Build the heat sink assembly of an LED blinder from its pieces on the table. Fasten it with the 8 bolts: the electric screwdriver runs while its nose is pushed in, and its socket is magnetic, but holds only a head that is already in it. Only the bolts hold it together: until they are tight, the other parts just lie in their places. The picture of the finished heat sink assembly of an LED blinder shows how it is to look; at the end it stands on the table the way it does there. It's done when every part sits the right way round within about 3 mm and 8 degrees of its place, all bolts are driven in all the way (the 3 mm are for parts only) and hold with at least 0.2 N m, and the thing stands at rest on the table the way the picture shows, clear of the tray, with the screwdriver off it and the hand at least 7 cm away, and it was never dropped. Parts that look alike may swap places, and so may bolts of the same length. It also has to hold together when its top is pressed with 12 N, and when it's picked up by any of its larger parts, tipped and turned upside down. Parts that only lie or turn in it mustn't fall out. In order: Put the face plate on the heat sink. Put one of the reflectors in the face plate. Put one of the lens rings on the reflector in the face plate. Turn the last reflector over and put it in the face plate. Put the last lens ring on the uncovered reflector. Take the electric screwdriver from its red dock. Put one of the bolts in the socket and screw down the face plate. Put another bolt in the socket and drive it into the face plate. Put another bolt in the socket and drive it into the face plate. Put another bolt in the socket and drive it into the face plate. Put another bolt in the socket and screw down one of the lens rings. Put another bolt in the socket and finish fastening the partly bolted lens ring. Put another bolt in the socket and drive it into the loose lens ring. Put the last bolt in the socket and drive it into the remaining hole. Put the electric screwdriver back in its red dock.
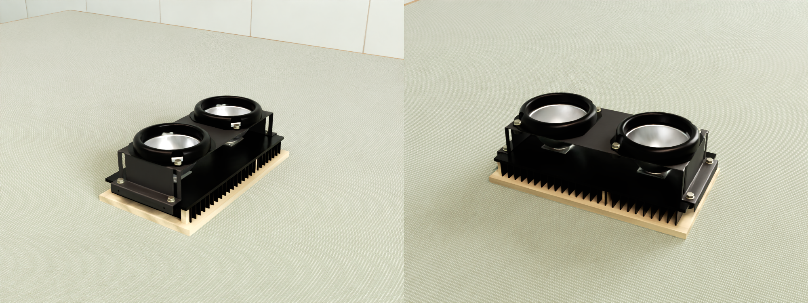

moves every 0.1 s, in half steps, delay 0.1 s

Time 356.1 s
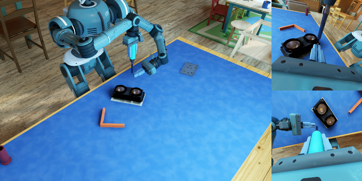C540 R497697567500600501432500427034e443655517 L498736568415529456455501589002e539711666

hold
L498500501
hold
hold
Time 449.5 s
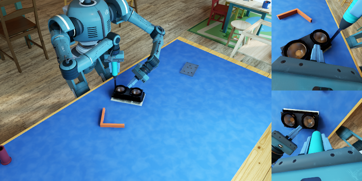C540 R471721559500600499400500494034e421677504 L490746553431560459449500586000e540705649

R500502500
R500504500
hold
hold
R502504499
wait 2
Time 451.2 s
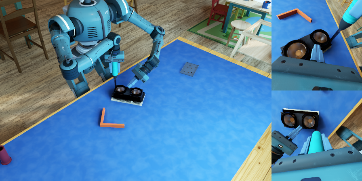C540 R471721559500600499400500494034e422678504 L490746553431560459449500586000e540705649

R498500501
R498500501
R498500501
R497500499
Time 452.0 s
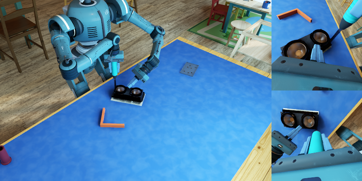C540 R470721559501600500400501494034e421678504 L490746553431560459449500586000e540705649

R503498497
hold
hold
R503500501
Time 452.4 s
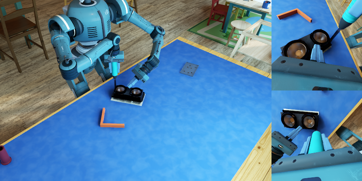C540 R471721558500600500400500494034e421678504 L490746553431560459449500586000e540705649

R501500502
hold
R498502501
R500504500
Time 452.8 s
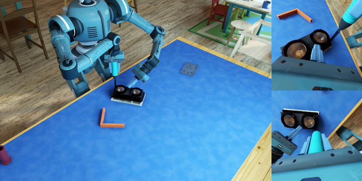C540 R471721559500600499400500494034e421678504 L490746553431560459449500586000e540705649

hold
hold
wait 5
R500502500
R502506499
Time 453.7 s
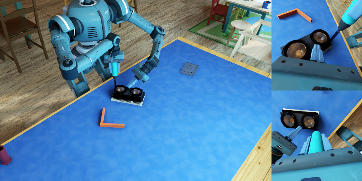C540 R471722559500600499400500494034e421678504 L490746553431560459449500586000e540705649

R500510500
R500512500
R500508500
hold
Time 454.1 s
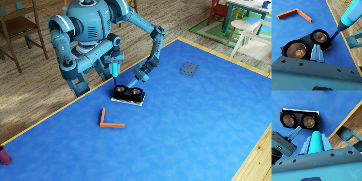C540 R471723559501600499400501494034e421679504 L490746553431560459449500586000e540705649

R498506501
R498508501
hold
R499508498
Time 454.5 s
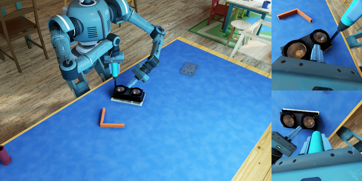C540 R471723559501600499400501494034e421679504 L490746553431560459449500586000e540705649

hold
R501508497
hold
R502508499
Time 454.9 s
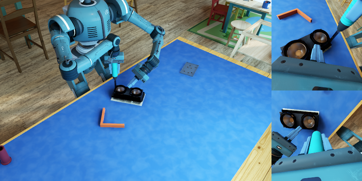C540 R471723559501600500400501494034e421679504 L490746553431560459449500586000e540705649

R501508502
hold
hold
R498506501
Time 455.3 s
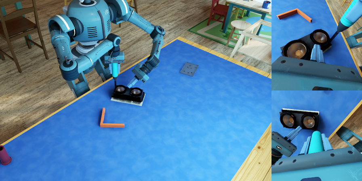C540 R471723559500600499400500494034e421679504 L490746553431560459449500586000e540705649

R498508501
R497508499
R499508498
hold
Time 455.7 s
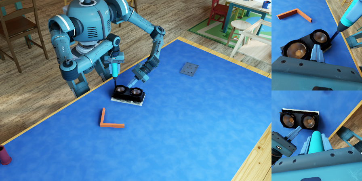C540 R471723559501600499400501494034e421679504 L490746553431560459449500586000e540705649

hold
R500508500
hold
R500508500
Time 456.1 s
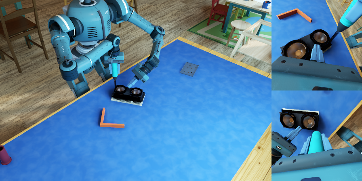C540 R471723559501600499400501494034e421679504 L490746553431560459449500586000e540705649

hold
R500508500
hold
R500508500
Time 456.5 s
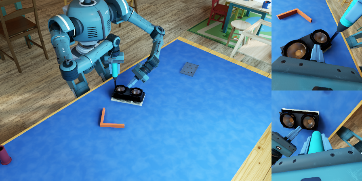C540 R471723559501600499400501494034e421679504 L490746553431560459449500586000e540705649

hold
R500508500
hold
R500508500
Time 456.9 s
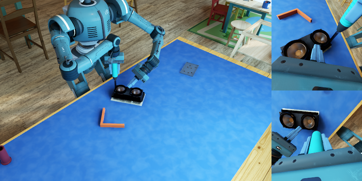C540 R471724559501600499400500494034e421679504 L490746553431560459449500586000e540705649

hold
hold
hold
R500510500
hold
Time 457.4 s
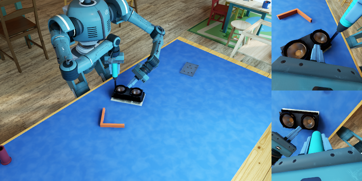C540 R471724559501600499400501494034e421679504 L490746553431560459449500586000e540705649

R500508500
hold
hold
hold
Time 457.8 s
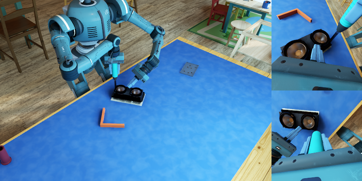C540 R471724559501600499400501494034e421679504 L490746553431560459449500586000e540705649

hold
hold
hold
Re495526504
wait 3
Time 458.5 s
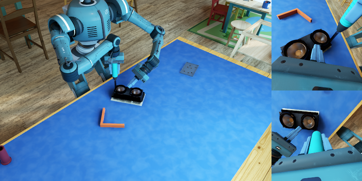C540 R471724559501600499400501494034e421682505 L490746553431560459449500586000e540705649

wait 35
R500506500
R500500500e499492496
R500492500e500478494
R499484498e500470494
R499474498
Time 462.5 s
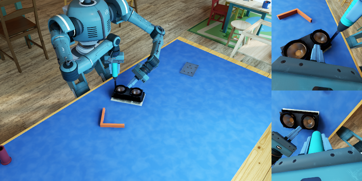C540 R471723559501600499400500494034e421680504 L490746553431560459449500586000e540706649

R499464498
R502464499
R502468499e504470499
R500472500 L501508502
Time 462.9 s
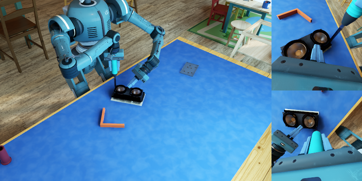C540 R470718558500600499400500494034e421675504 L490746553431560459449500586000e540706649

R500484500 L501502502
L500492500
L503474501
L511456506501498497500
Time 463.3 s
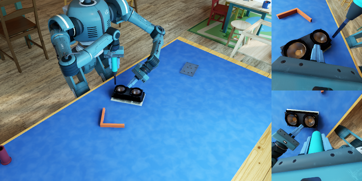C540 R471713559500600500400500494034e422672504 L490746553431560460449500586000e541705649

L532450522506498493500
L556454539511498489514
L571468552515496488511
L576484559515496488500
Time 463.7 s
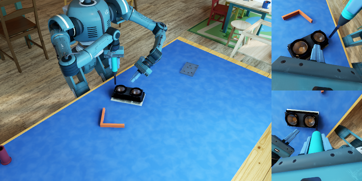C540 R471713559500600500400500494034e422672504 L497736558435565461448499585002e544698653

L581490559514496486500
L584494558514494486500
L585498559516494485500e509462546
L581504561516494485500
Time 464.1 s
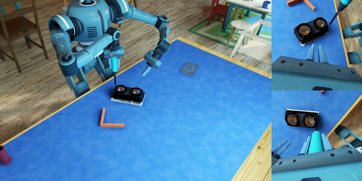C540 R471713559500600500400500494034e422672504 L514733570443575466444495583011e548691664

L583504560513496484500
L585506559513496484500
L587506559514494486500
L585508559514494486500
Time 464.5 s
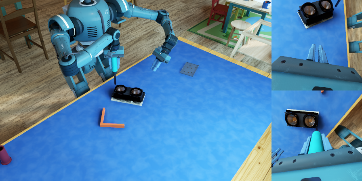C540 R471713559500600500400500494034e422671504 L531734582453584472440493580011e548685672

L585508559513494484500
L583508560513494484500
L585510559513492484500
L585514559513492484500
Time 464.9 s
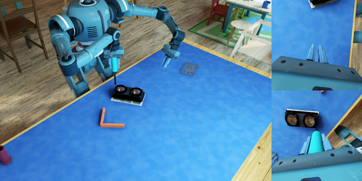C540 R471713559500600500400500494034e422671504 L549735595463590478436492576011e548681679

L583516560512494482500e499484515
L582516558512494482500
L585516559512492482500
L586518561513492484500
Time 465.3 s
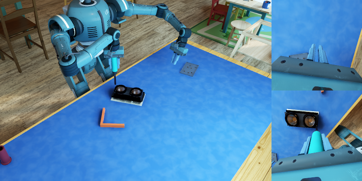C540 R471714559500600500400500494034e422672504 L567738607475596485431494572011e547679682

L588520561513494484500
L587520559511494483500
L582522558511492483500
L578528558511492483500
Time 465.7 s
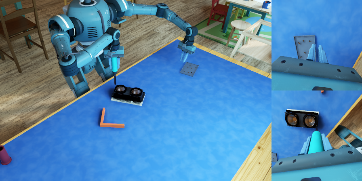C540 R471713559500600499400500494034e422672504 L585742620487599492427496568011e547678683

L572536554511494483500e503502490
L562542545508496486500
L543542528505496490500
L524538517
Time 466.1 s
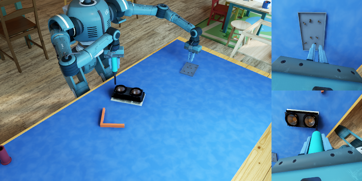C540 R471713559500600499400500494034e422671504 L601749631498600499424499565011e547679681

L509526507
L501516502
L498508501502500499500
hold
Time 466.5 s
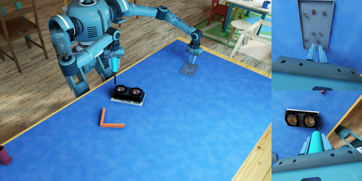C540 R471714559500600500400500494034e422672504 L604755634500600500423500564011e547682679

hold
hold
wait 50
L500504500
L500508500
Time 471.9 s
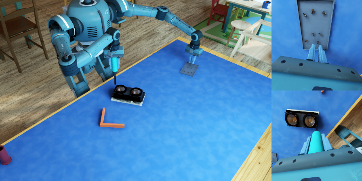C540 R471714559500600500400500494034e422671504 L604756634500600501423500564011e547682679

L499510498
L499508498
L500508500
L501508502
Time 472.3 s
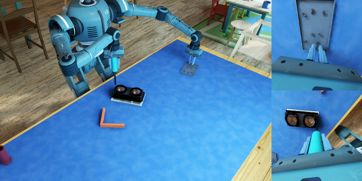C540 R471714559500600500400500494034e422671504 L604757633500600501423500564011e547682679

L500508500
L500508500
L498508501
L498508501
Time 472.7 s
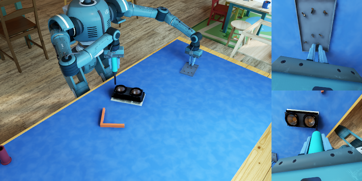C540 R471714559500600500400500494034e422671504 L604759634500600501423500564011e547683678

L500508500
L500508500
hold
L500500500
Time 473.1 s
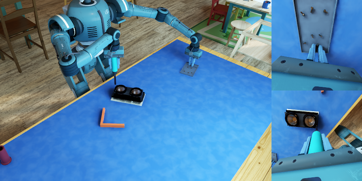C540 R471713559500600500400500494034e422671504 L604761634500600501423500564011e547684678

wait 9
L500500500500500500497
hold
hold
L500500500500500500497
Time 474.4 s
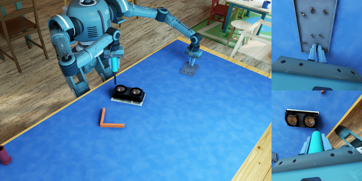C540 R471714559500600500400500494034e422671504 L604761634500600501423500564006e547684678

hold
hold
hold
hold
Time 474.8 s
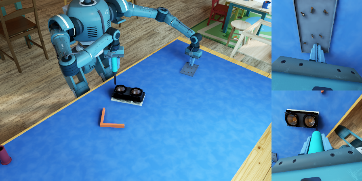C540 R471714559500600500400500494034e422671504 L604761634500600501423500564002e547684678

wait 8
L500498500
L500492500
L498480501
L497464499
L486452492497500503500
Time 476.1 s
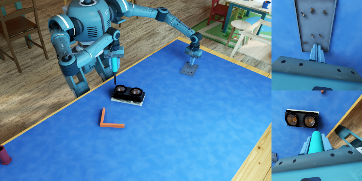C540 R471714559500600500400500494034e422672504 L604759634500600501423500564002e547683679

L461448476492504512500
L436452461488508520500
L420464449488508524500
L415474445487508527500
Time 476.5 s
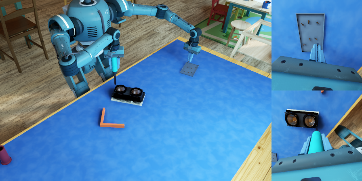C540 R471714559500600500400500494034e422672504 L598750630495600497424498565002e547680682

L410480445485510527500
L411482446485510527500e499500503
L413484446482508526500
R500496500 L415488445482508526500
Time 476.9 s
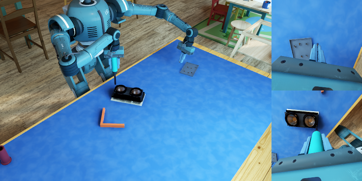C540 R471714559500600500400500494034e422672504 L578744618474596487431491571002e547680683

R500492500 L415490445482508526500
R500482500 L415490445482508526500
R501468502e502464499 L413490446482508526500
R506454504500494500500e507448502 L413490448482508526500
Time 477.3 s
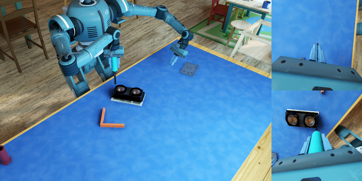C540 R471713559500600500400500494034e422671504 L562741608459588478436489576002e546683683

R519446505500484500500 L411490446480508525500e499520492
R532448511500472500500e527446513 L411494446480508525500
R542452514500462500500e533442519 L414494449481506524500
R549454515499458498500 L416488449479506523500
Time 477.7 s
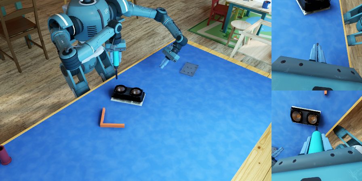C540 R473704559500600500401500486034e426661505 L543740596442576470443488581002e546687680

R549464515500458500500 L415490447479506523500
R553472516500456500500e542480527 L416492444480506525500
R553476516500456500500e537466529 L417492446480504525500
R550482517499456498500 L416494449479504523500
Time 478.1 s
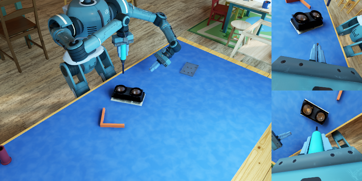C540 R485695563500600500411500454034e434654510 L523737584427558463449491586002e545693676

R547492516499458498500 L417494451479504523500e488538470
R542506514499464498500 L421494451479504523500
R526524507500478500500 L430496456480502521500
R511530502500490500500 L443496464484502515500
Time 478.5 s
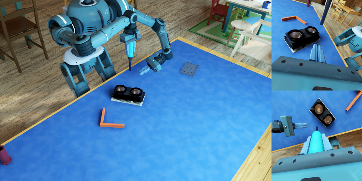C540 R495693566501600500429500430034e442652516 L506736573418538458453496588002e542702669

R503524501 L460496475489502511500
R500512500 L477498485494500507500
L489500494
hold
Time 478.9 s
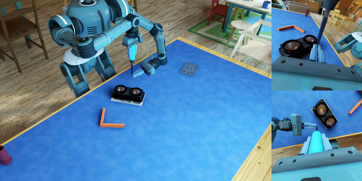C540 R496698566501600500432500426034e443655516 L497735567414527456454499589002e539708665

L500498500
hold
hold
hold
